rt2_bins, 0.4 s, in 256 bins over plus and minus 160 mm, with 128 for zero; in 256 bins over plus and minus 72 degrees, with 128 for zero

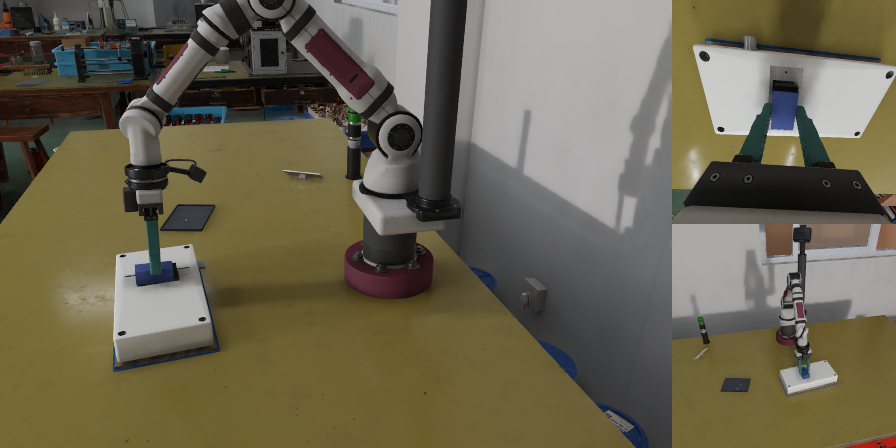R 425 -2 841, 4 8 -100, -11 99 8, 35. Camera 314 918 1303, -20 -89 -41, -97 22 0

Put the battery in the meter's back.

0 126 127 126 128 128 128 167
